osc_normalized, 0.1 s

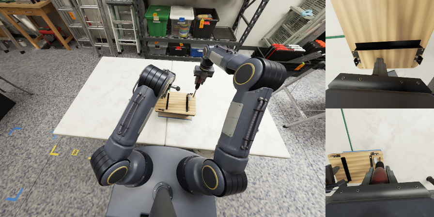R 606 -190 257, 3 1 -100, -1 -100 -1, 34. L 568 62 113, 4 20 -98, -98 18 0, 0. Base. Camera 42 6 799, 52 5 -85, 10 -100 0

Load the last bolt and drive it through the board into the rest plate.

[-0.002, -0.002, -0.003, 0.000, 0.000, 0.000, 0.99, 0.000, 0.000, 0.000, 0.000, 0.000, 0.000, 1.00, 0.000, 0.000, 0.000]
